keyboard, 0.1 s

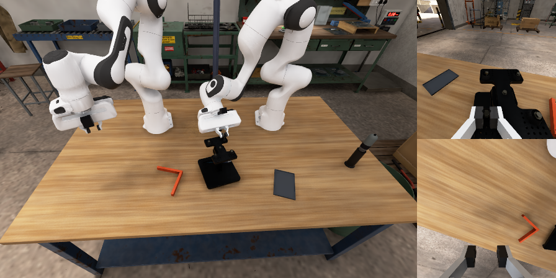R -449 491 567, -1 100 0, 88 1 47, 28. L 78 571 630, 30 34 -89, -95 -1 -32, 8. Camera 770, 1 69 72, 100 -1 0

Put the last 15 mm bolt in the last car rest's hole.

L> z15
